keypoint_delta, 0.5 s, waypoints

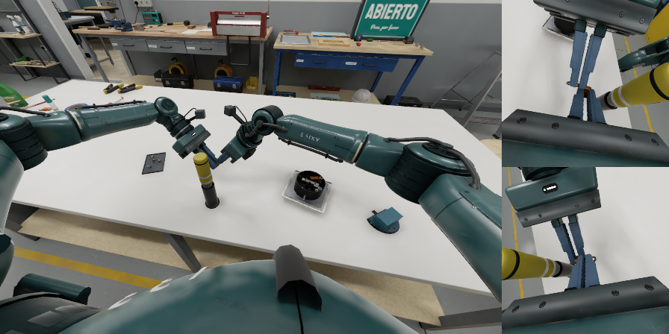R -90 381 416, -63 76 18, 38 10 92, 3. L -116 397 407, 64 69 -34, -38 -9 -92, 8. Base. Camera 518, 0 71 70, 100 0 0

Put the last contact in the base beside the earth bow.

R500500498502500508499499500 L500500500494499486506501514
